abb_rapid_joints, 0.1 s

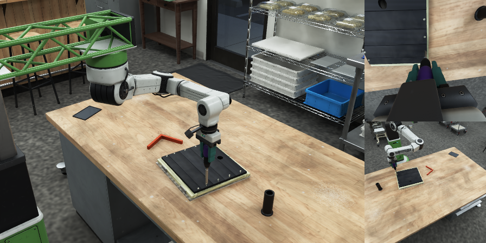R joints -29 72 94 118 -72 -95 -89, 635 -190 184, 0 0 -100, 0 -100 0, 35. Torso joints 469. Base. Camera -260 -1133 1077, 55 68 -49, 77 -63 -1
MoveAbsJ [-29.3,71.8,94.3,117.9,-72.0,-94.9,-88.7], vmax, fine, tool0;
g_MoveTo 34.6;
Set_torso [469.2];
Set_base [0.0,0.0,0.0];

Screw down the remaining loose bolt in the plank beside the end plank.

MoveAbsJ [-29.3,71.7,94.4,117.8,-71.8,-94.8,-88.6], vmax, fine, tool0;
g_MoveTo 0.0;
